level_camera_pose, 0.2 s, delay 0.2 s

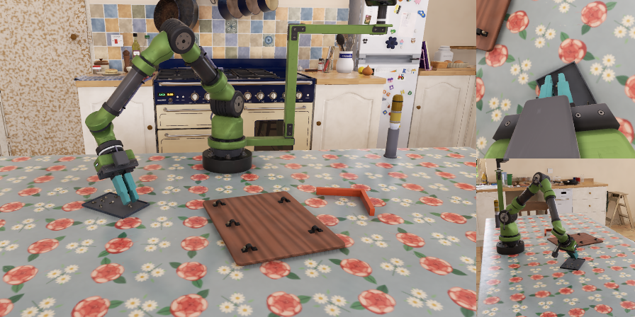R -274 403 915, 43 78 -45, -73 0 -69, 13. Camera 433, 0 31 95, 100 -1 0
R431601479543578455427500431013

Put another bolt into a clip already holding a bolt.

R431602479553563444428500431013
